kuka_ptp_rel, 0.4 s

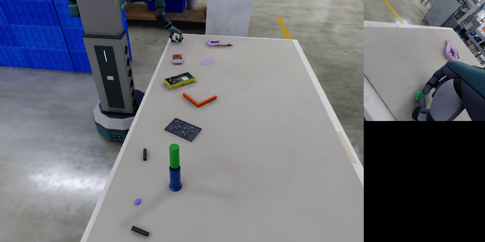R joints 81 61 120 -38 -4, 145 -450 761, -5 -1 -100, 22 -98 0, 3, tips 18 33 107, 18 58 107, 7 44 66. Torso joints 710. Base. Camera -1634 -730 1551, 74 10 -66, 13 -99 0

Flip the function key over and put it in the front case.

PTP_REL {A1 0.60, A2 0.30, A3 0.25, A4 -0.62, A5 10.44}
GRIP(0.5)
SET_thumb({thumb_x 0.0, thumb_y 0.9, thumb_z 0.7})
SET_index({index_x 0.2, index_y -1.1, index_z 0.2})
